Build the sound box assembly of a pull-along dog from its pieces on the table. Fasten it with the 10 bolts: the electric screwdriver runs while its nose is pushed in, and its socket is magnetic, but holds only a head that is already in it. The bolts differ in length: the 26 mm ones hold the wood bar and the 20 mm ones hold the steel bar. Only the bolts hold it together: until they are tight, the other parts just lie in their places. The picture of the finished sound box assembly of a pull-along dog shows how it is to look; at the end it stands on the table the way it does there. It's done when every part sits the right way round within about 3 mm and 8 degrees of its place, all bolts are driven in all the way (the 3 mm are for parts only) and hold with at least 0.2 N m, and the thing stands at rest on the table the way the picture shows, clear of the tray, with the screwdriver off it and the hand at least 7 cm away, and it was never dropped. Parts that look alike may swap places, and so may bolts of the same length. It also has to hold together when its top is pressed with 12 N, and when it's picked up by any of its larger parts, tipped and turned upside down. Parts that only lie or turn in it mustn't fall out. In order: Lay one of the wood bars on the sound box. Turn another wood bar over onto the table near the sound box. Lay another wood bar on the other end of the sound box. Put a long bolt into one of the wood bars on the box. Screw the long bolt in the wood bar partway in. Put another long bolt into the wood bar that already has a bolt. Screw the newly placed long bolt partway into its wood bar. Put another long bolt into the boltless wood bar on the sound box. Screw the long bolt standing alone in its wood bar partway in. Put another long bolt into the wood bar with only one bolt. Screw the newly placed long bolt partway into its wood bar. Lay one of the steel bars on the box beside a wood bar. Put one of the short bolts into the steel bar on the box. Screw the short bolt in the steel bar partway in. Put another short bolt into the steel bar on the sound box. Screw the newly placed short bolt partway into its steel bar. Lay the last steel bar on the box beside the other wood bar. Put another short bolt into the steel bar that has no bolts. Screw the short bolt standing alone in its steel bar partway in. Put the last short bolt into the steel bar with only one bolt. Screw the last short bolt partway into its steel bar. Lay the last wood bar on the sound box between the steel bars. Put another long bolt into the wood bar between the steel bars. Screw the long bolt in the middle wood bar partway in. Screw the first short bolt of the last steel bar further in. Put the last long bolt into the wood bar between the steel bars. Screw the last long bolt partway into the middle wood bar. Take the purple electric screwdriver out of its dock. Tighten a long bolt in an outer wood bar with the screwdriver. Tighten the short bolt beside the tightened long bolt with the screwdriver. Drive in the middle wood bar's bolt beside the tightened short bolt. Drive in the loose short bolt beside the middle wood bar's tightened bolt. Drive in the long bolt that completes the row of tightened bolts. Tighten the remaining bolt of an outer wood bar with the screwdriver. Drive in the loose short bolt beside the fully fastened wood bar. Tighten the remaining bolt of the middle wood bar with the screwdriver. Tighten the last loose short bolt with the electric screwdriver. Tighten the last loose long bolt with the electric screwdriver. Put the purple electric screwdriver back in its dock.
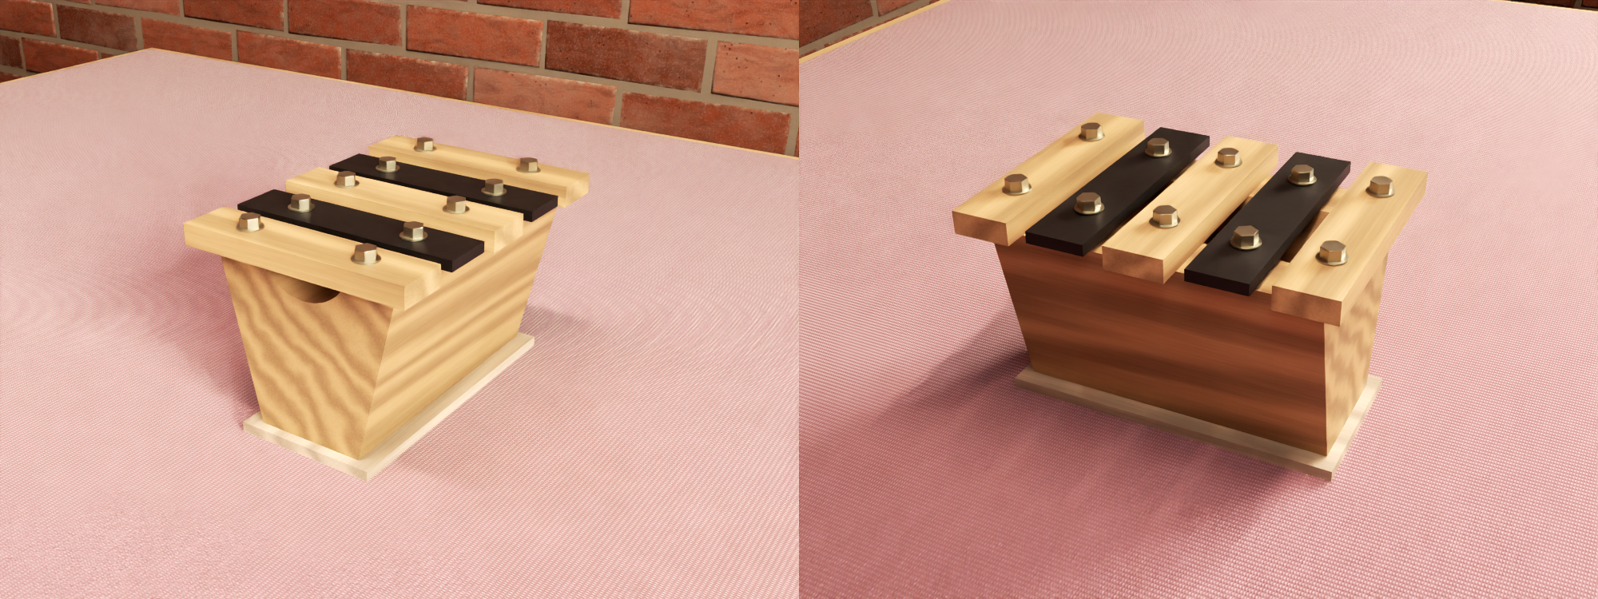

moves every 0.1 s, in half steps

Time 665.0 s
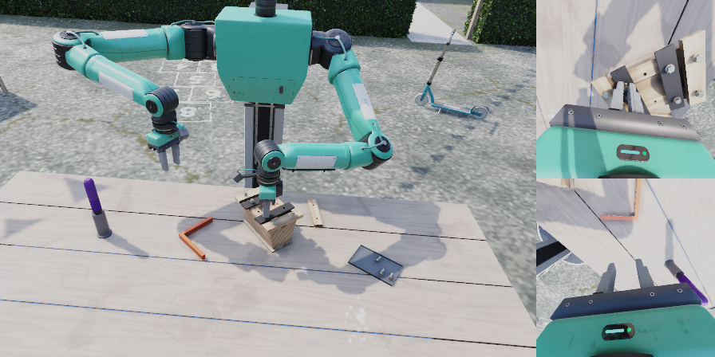C537 R432666487500600500444500417037e355593537 L508693465500600500501500600009e592653502

L500502502500538500500
L500502502500572500500
L500502502500590500500
L502502502500592500500
L502502502500592500500
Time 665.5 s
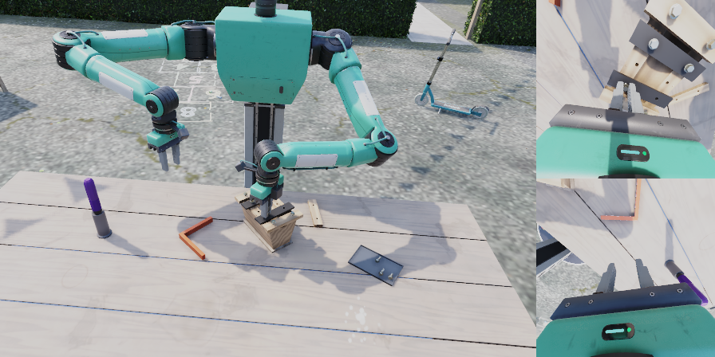C537 R432666487500600500444500417037e355593537 L507693465500600500565500576009e594648499

L502502502500592500500
L502502502500594500500
L502502502500592500500
L501502504500592500500
L501502504500592500500
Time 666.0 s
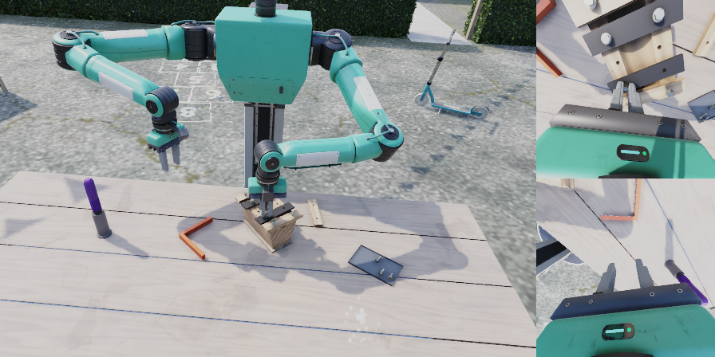C537 R432666487500600500444500417037e355593537 L507694465500600500600500499009e595641495

L501502504500592500500
L501502504502590500500
L501502504502590500500
L501502504500590500500
L502502502500592500500
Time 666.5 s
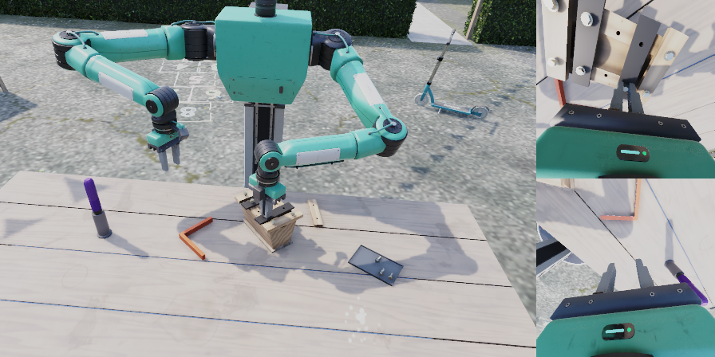C537 R432666487500600500444500417037e355593537 L507694465500600500565500424009e596634493

L504502503500592498500
L504502503500592498500
L504502503500592500500
L504502503500592500500
L504502503500592498500
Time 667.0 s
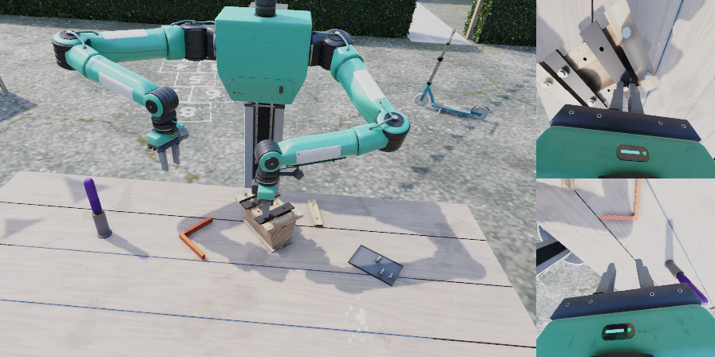C537 R432666487500600500444500417037e355593537 L507694465500600500484500401009e597629491

L504502503500592498500
L504500501500592498500
L504500501500590500500
L502502500500590500500
L502502500498592500500
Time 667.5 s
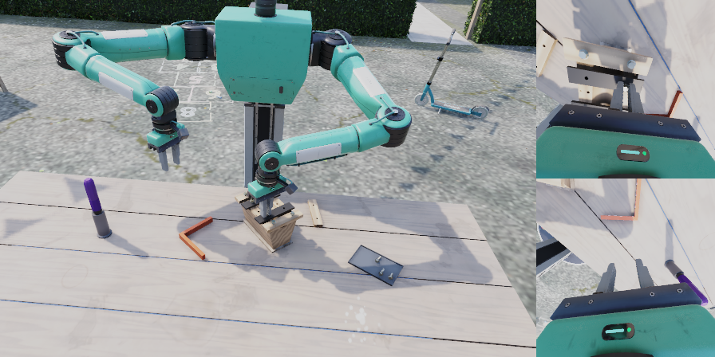C537 R432665487500600500444500417037e355593537 L507694466500600500415500448009e596624489

L502502500498592500500
L502502500500592498500
L502502500500592498500
L502502500498592500500
L502502500498592500500
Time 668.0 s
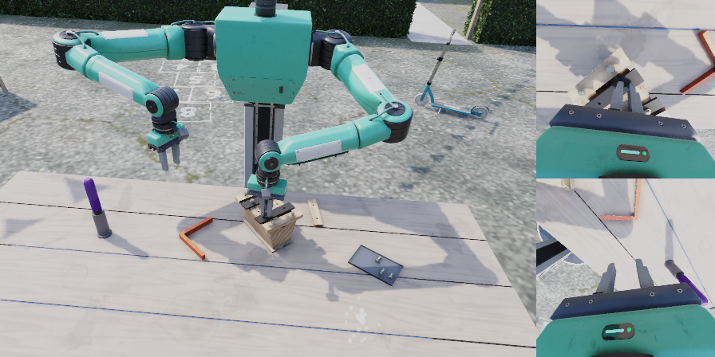C537 R432666487500600500444500417037e355593537 L508694466500600500405500531009e596620488

L502502500500592500500
L500500500500592500500
L500502500498590500500
L500502500498574500500
L500502500500538500500
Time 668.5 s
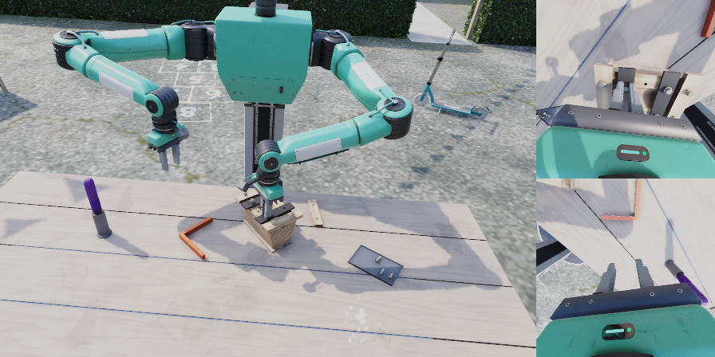C537 R432665487500600500444500417037e355593537 L508694465500600500453500588009e595616487

hold
hold
hold
L500500502e502512502
L500496500
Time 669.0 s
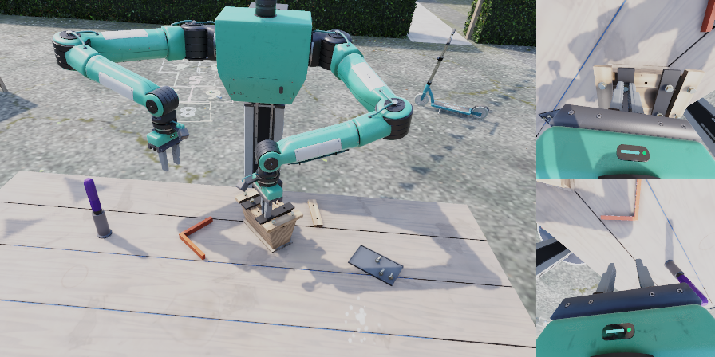C537 R432666487500600500444500417037e355593537 L508694465501600500454500589009e595616487

L502494500
hold
hold
hold
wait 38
L502498502500500500513
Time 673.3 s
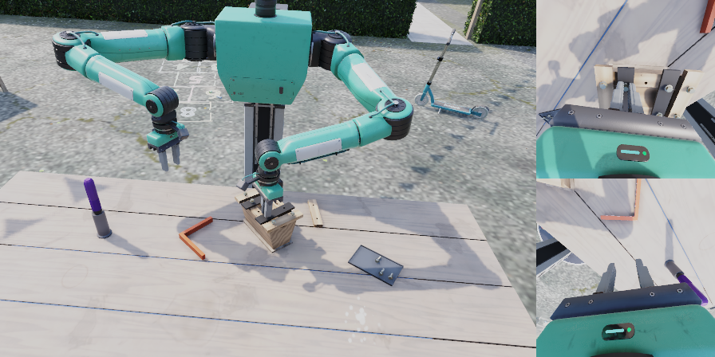C537 R432666487500600500444500417037e355593537 L508693465500600500454500589009e596617487

hold
hold
hold
hold
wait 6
L500498502500500502504
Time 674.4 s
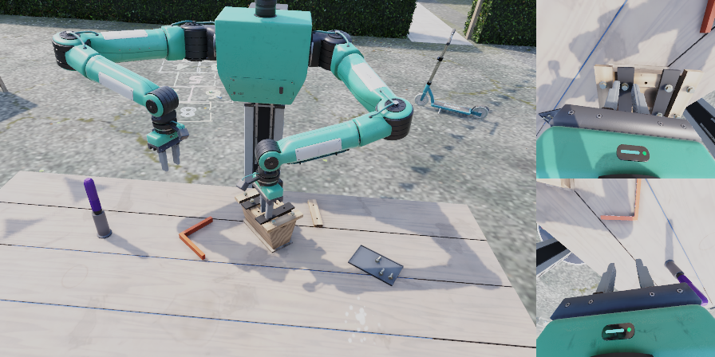C537 R432666487500600500444500417037e355593537 L508693465500600500454500589022e595617487

L500500502
L502500502500476500500
L502498502500432500500
L502498502498400500500
L502498502498390500500
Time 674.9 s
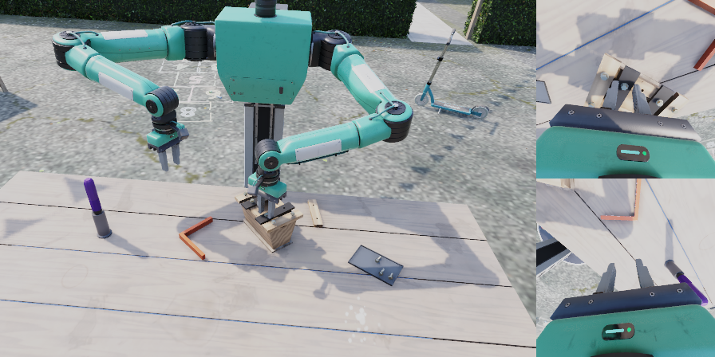C537 R432666487500600500444500417037e355593537 L507693465500600499414501552026e596619488

L502498502500392502500
L502500502500390502500
L502498500500390500500
L502498500500390500500
L500498502500390502500
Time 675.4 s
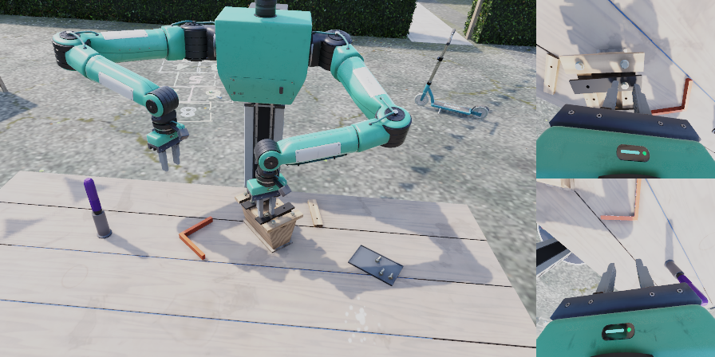C537 R432666487500600500444500417037e355593537 L507693465501600500412500453026e596624489

L502500502500390502500
L502498502500390500500
L502498502500390500500
L502500502500390500500
L502498500498392500500
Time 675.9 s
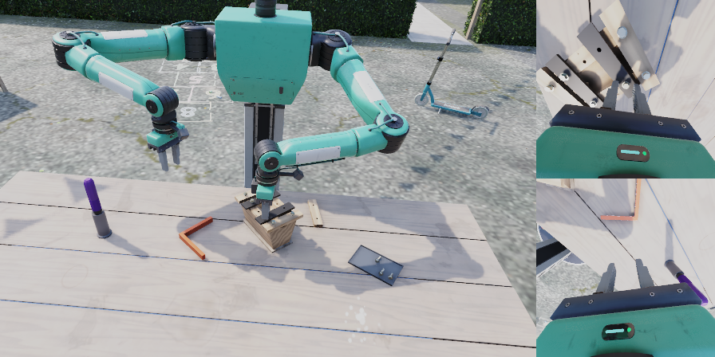C537 R432666487500600500444500417037e355593537 L507693465501600501496501400026e596630491

L502498502498392500500
L502498502500390502500
L502500502500390502500
L502500502500390500500
L502498502500390500500
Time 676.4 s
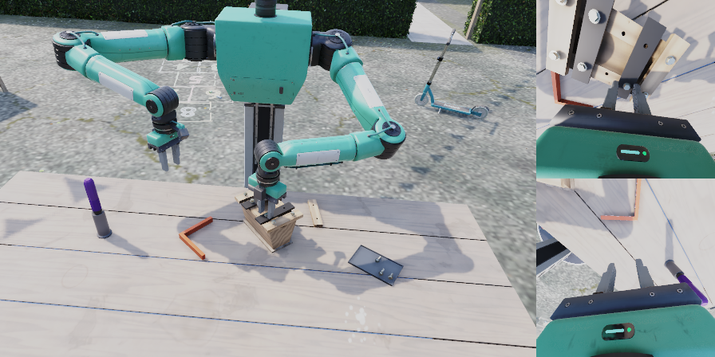C537 R432666487500600500444500417037e355593537 L507693465500600501584500445026e596637494

L502498500498390500500
L502498502498390500500
L502498502500390500500
L502498502500390500500
L502500500500390500500
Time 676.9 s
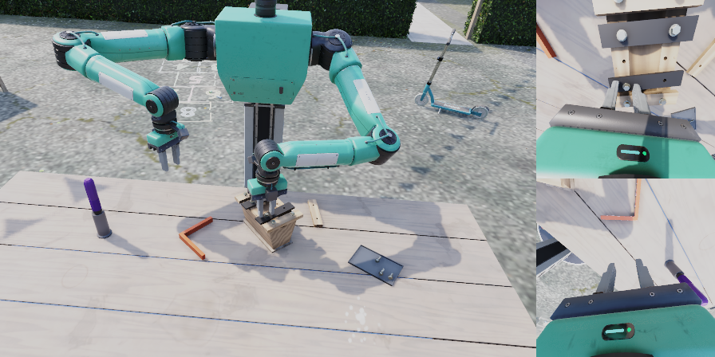C537 R432666487500600500444500417037e355593537 L507693465500600501590500544026e595645497

L502500502500388500500
L502498502500390500500
L502498502498390500500
L502498502498390500500
L502498502500416500500
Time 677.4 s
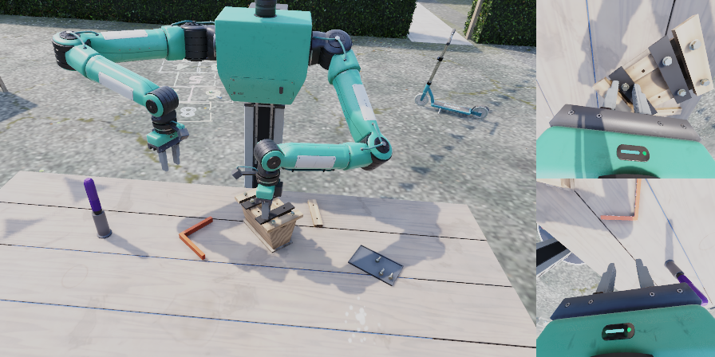C537 R432666487500600500444500417037e355593537 L507693465500600500510500600026e592654502

L500500502500458502500
L502500500
hold
hold
L502498502
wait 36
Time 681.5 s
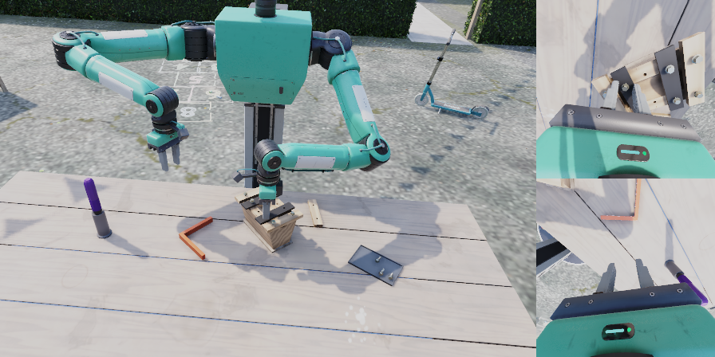C537 R432666487500600500444500417037e355593537 L507693465499600500500500600026e591656503

L502498502500500500491
L506498503
L506498501500500500489
hold
L504500503
hold
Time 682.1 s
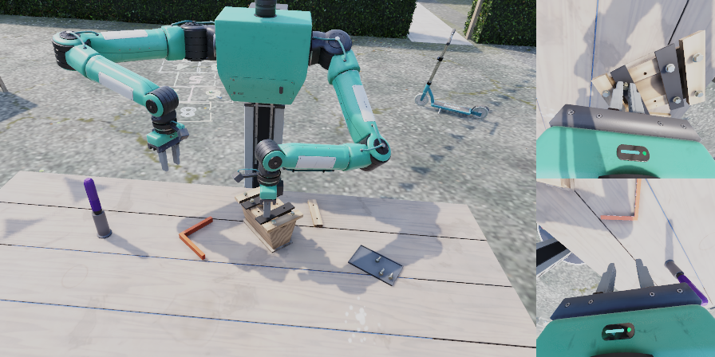C537 R432666487500600500444500417037e355593537 L508693465499600500500500600010e592656503

L504502503
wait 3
L502504500
L500502502
L500502502500512498500
L500502502500546500500
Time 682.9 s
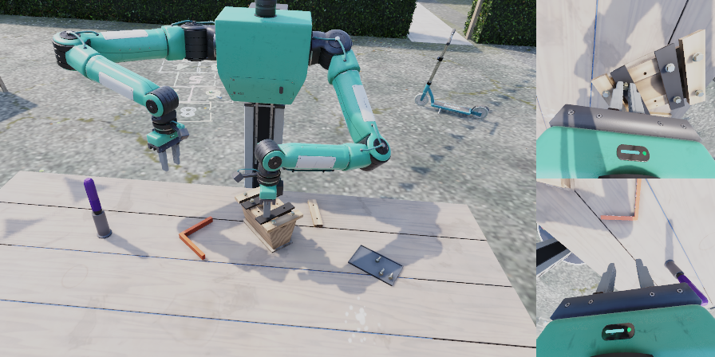C537 R432666487500600500444500417037e355593537 L508693465500600500503500600010e591656503

L500502502500576500500
L500502502500590500500
L500502502500592500500
L500502502500594500500
L499502504500594500500
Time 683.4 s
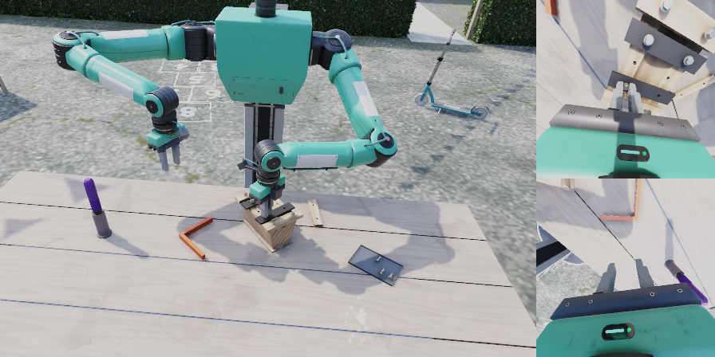C537 R432666487500600500444500417037e355593537 L508693465500600500573500568010e594648499

L501502504500592500500
L501504504500592500500
L501502504500592500500
L501502504502594500500
L501502504502592500500
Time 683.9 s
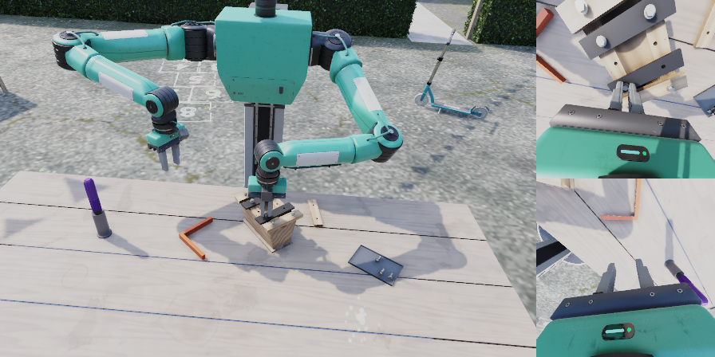C537 R432666487500600500444500417037e355593537 L507693465500600500599500488010e595641495

L501502504500592500500
L503502505500594500500
L504502503500592498500
L504502503500592498500
L504502503502592500500
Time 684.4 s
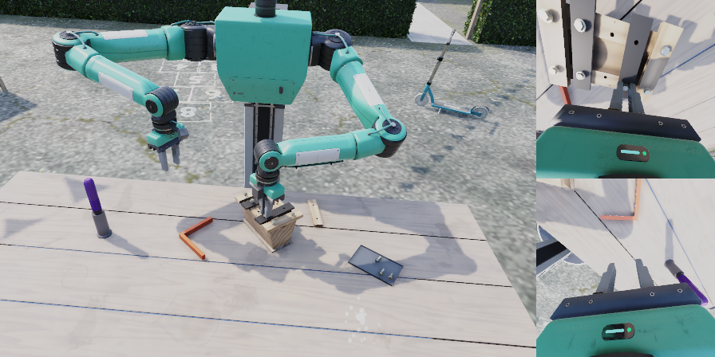C537 R432666487500600500444500417037e355593537 L507693465501600500556499417010e596635493

L504502503502592500500
L504504503500594498500
L504504503498594498500
L504504503500592498500
L504502501500592498500
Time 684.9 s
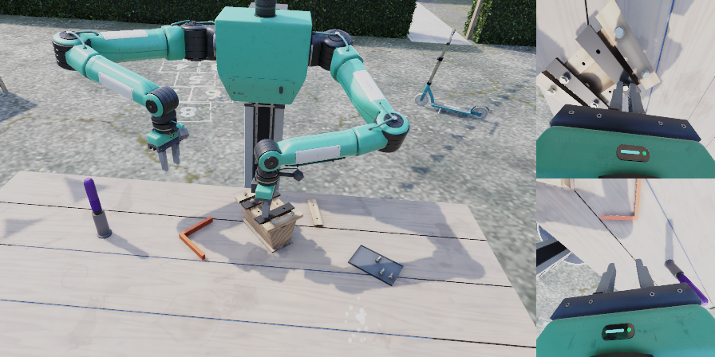C537 R432666487500600500444500417037e355593537 L507693465501600500473500404010e596629491

L504504501500592500500
L504504501500592500500
L504502501500592498500
L504502501500592498500
L504502501498592500500
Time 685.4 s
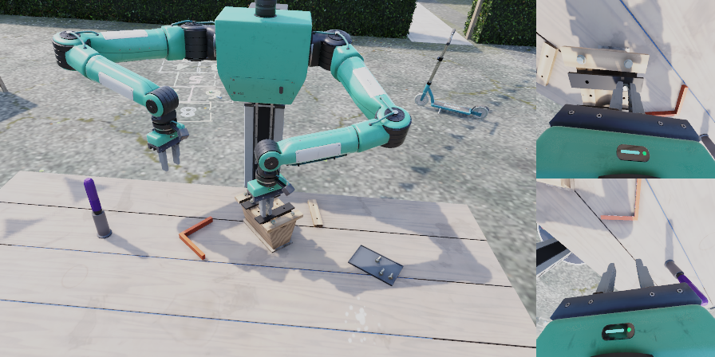C537 R432666487500600500444500417037e355593537 L507693465500600500409500458010e596624489

L504502501498592500500
L502502500500592498500
L502502500500592498500
L502502500498592500500
L502502500498592500500
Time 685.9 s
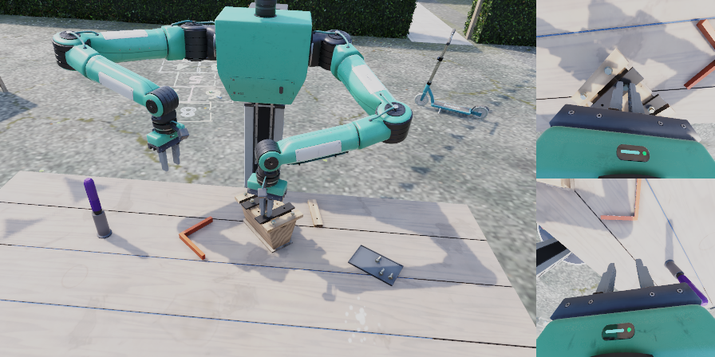C537 R432666487500600500444500417037e355593537 L508693466500600500409500541010e596620488

L502502500500594500500
L502502500500592500500
L502502500500568500500
L502502500500532500500
hold
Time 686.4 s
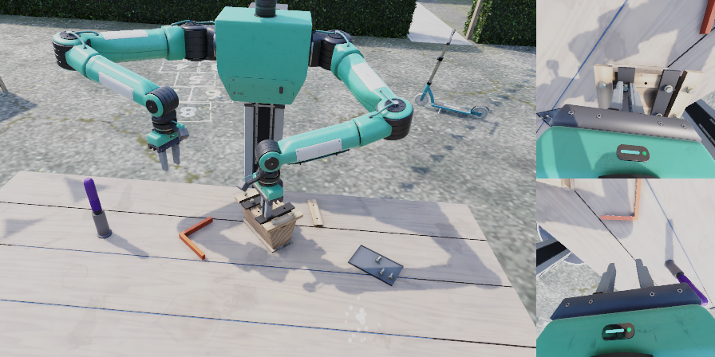C537 R432666487500600500444500417037e355593537 L508693465500600500453500589010e596617487

hold
hold
L500500500
L500496500
L500492500
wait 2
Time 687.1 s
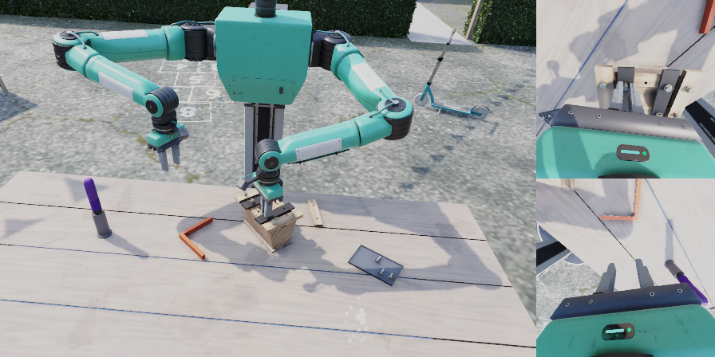C537 R432666487500600500444500417037e355593537 L507693465500600500454500589010e595616487

L502498502
hold
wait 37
L502498502498500500511
hold
hold
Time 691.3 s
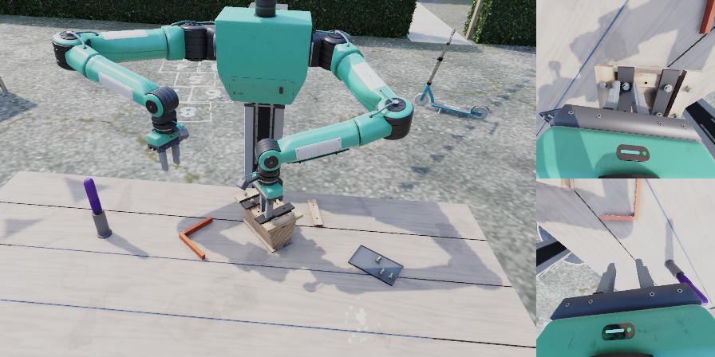C537 R432666487500600500444500417037e355593537 L507693465500600499454501589021e596616487

hold
hold
hold
hold
hold
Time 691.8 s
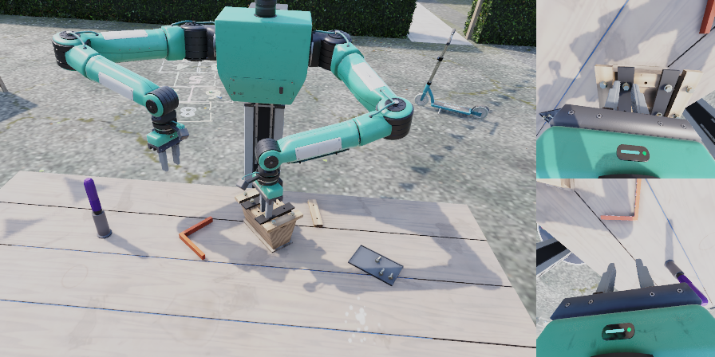C537 R432666487500600500444500417037e355593537 L507693465500600499454501589021e596616487

hold
hold
L502500502500500500504
L502502502
L502502502500492500500
L502500502500454500500
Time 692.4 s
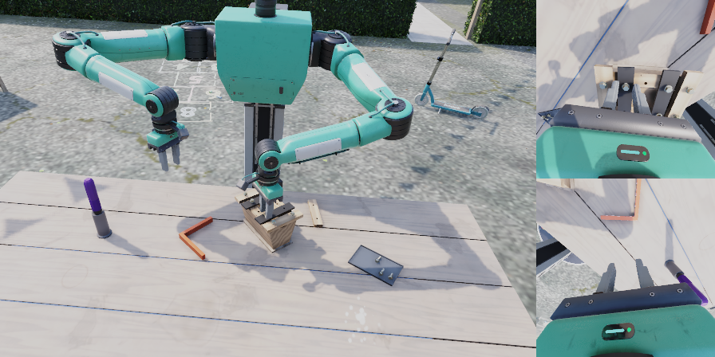C537 R432666487500600500444500417037e355593537 L507693465500600500452500587025e595617487

L502500500500412502500
L502500500500394502500
L502498500500390500500
L502498502500390500500
L501498504500388500500
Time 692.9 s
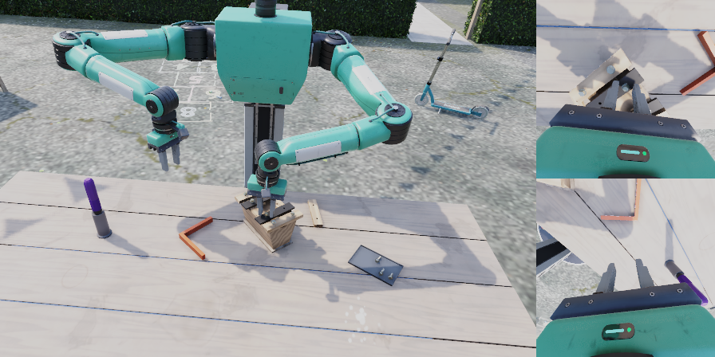C537 R432666487500600500444500417037e355593537 L507693465501600500401501513025e596621488

L504498503500390500500
L504498503500390502500
L502496500500390502500
L502498502500390500500
L502498502500390500500e496530509
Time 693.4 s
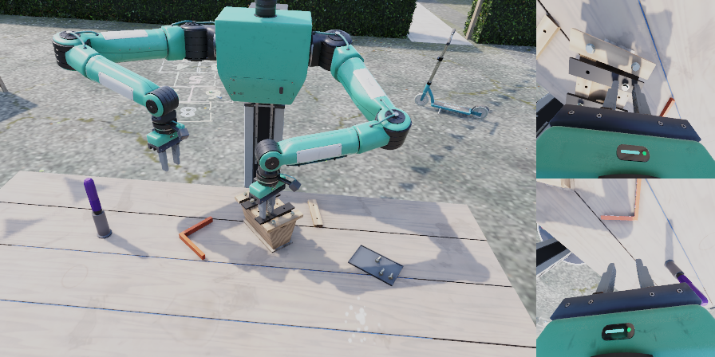C537 R432666487500600500444500417037e355593537 L508693465500600501439501421025e597627490

L502498502500390500500
L502500502500390500500
L502500502498390500500
L500498502500392500500
L500498502500390500500
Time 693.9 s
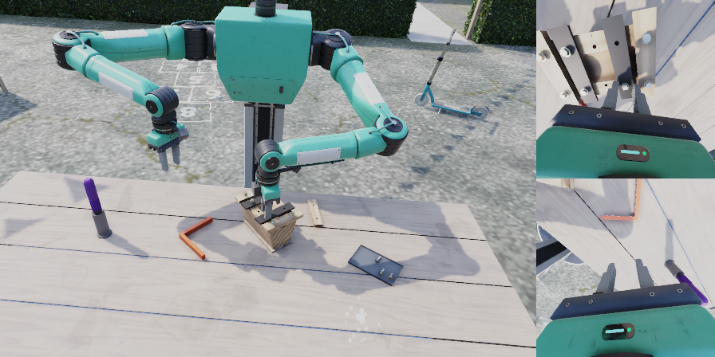C537 R432666487500600500444500417037e355593537 L508693465500600501536501407025e596634493

L500498502500390500500
L502498502498390500500
L502498502498390500500
L502498502500390500500
L502500500500392500500
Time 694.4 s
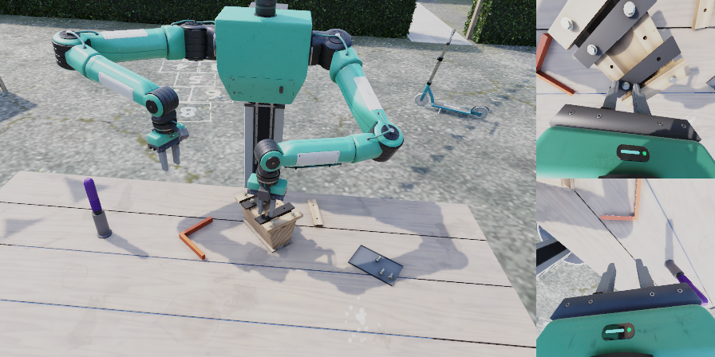C537 R432666487500600500444500417037e355593537 L507693465500600501599500484025e595642496

L502500500500390500500
L502498502500388500500
L501500504500390500500
L502500502498392500500
L502498500498392500500
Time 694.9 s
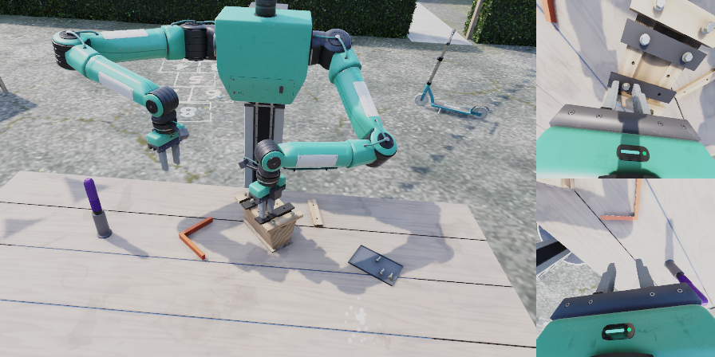C537 R432666487500600500444500417037e355593537 L507693465500600500564500576025e593650500

L502498502500390500500
L501500504500396500500
L502500502500434500500
hold
hold
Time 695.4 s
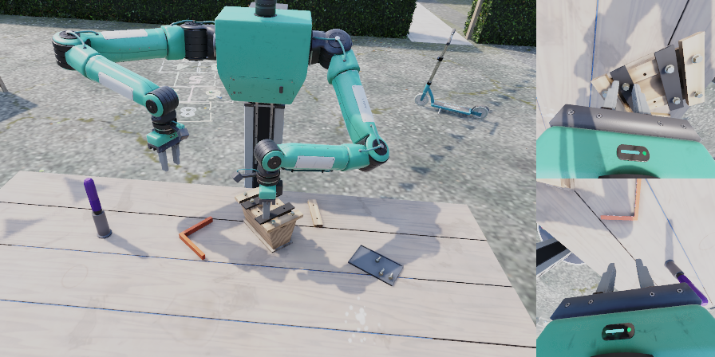C537 R432666487500600500444500417037e355593537 L507693465500600500499500600025e591657504

hold
hold
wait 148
L502498502500500500482
hold
hold
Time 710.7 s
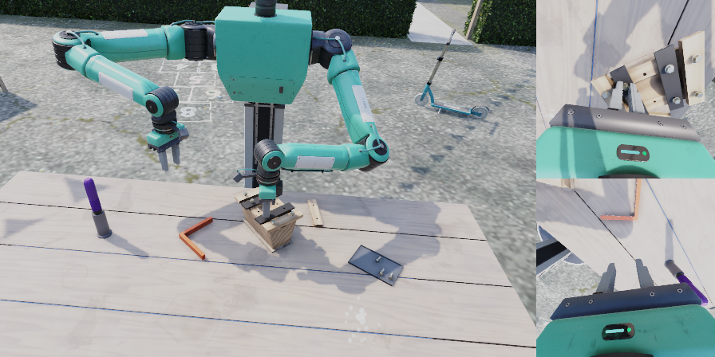C537 R432666487500600500444500417037e355593537 L507693465500600500500500600010e591657504

hold
L502500502
L502502502
L502504502
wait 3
L500502502
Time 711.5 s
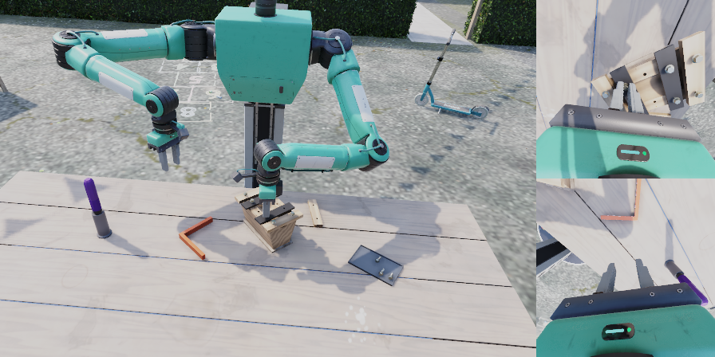C537 R432666487500600500444500417037e355593537 L507693465500600500500500600009e591657504

L500502502500526500500
L502502502500564500500
L502502502500586500500
L502502502500592500500
L502502502500592500500
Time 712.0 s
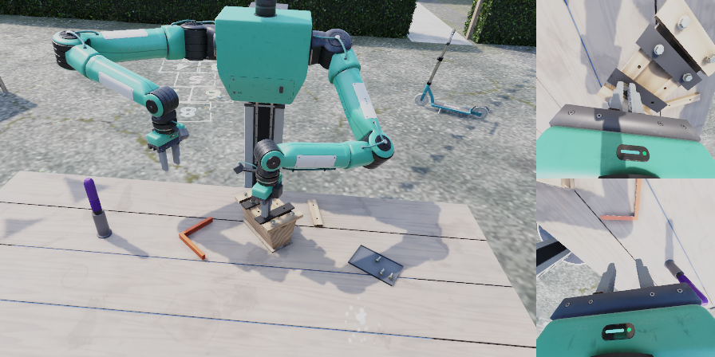C537 R432666487500600500444500417037e355593537 L507693465500600500554500584009e593651500

L502502502500592500500
L502502502500592500500
L502502502502592500500
L502500502500594500500
L502502502500594500500
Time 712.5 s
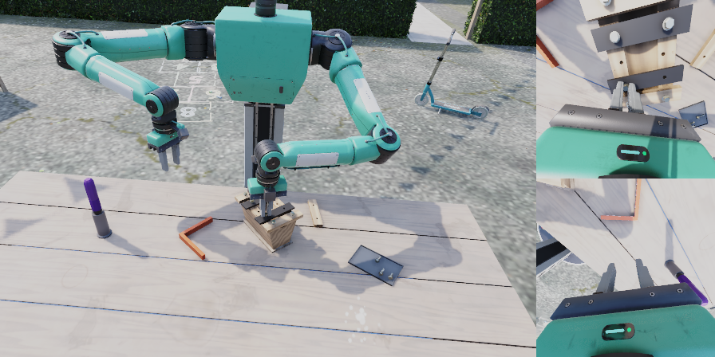C537 R432666487500600500444500417037e355593537 L507693465500600500599500514009e595644497

L502502502500592500500
L502502502500590500500
L502500502500592500500
L502500502500592500500
L502500502500590500500
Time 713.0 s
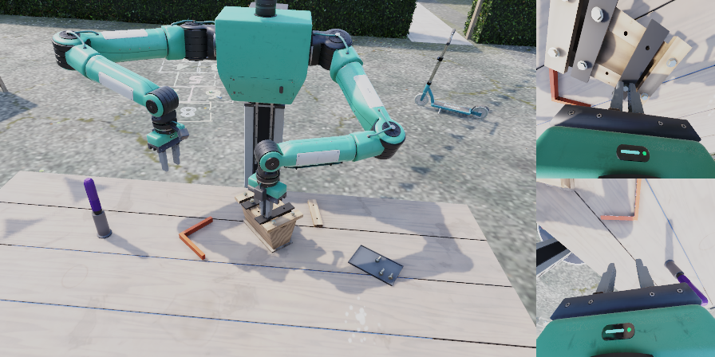C537 R432666487500600500444500417037e355593537 L507694465500600500575500434009e596637494

L502500502500592500500
L502500502500592500500
L502500502500590500500
L502502502500590500500
L502502502500592500500
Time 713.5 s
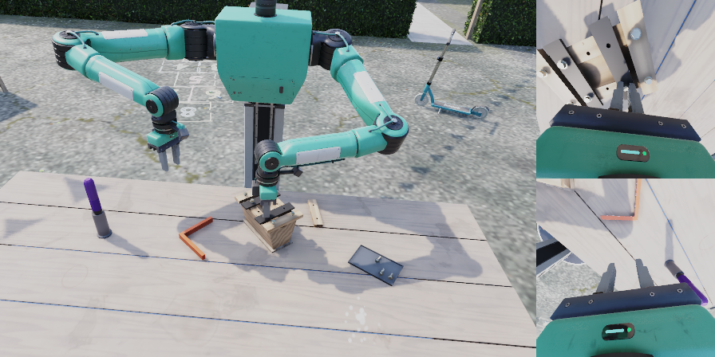C537 R432666487500600500444500417037e355593537 L507694465500600500499500400009e596631492

L502500502500592500500
L500500502500592500500
L500502502500592500500
L500502502500590500500
L502502502500592500500
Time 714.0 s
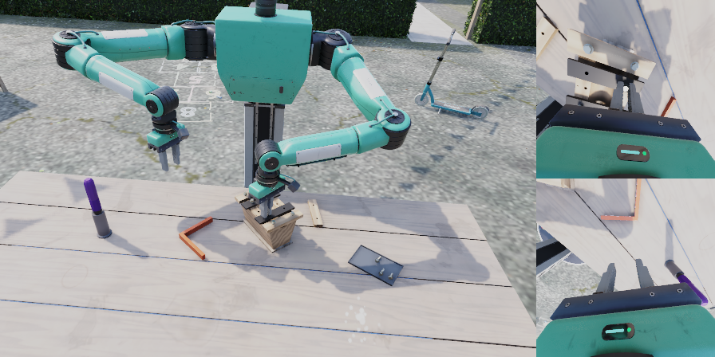C537 R432666487500600500444500417037e355593537 L507694465500600500423500436009e596626490

L502500502500592498500
L502502502500592498500
L500502502500590500500
L502502502500592500500
L502502502500592500500
